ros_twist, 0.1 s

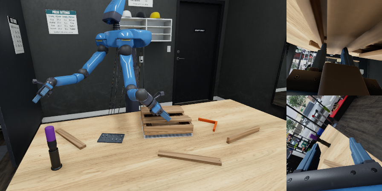R 762 226 983, 52 82 -22, 57 -53 -63, 70. L 154 800 870, -61 41 -68, -55 -83 0, 37. Base. Camera 873 1474 1317, -59 -75 -30, -79 62 -1

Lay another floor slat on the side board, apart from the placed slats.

right_twist: {linear: {x: 0.000, y: 0.000, z: 0.000}, angular: {x: 0.00, y: 0.00, z: 0.00}}
right_gripper: {position: 0.070}
left_twist: {linear: {x: -0.006, y: 0.004, z: -0.013}, angular: {x: 0.00, y: 0.00, z: 0.00}}
left_gripper: {position: 0.027}
cmd_vel: {linear: {x: 0.000, y: 0.000}, angular: {z: 0.00}}
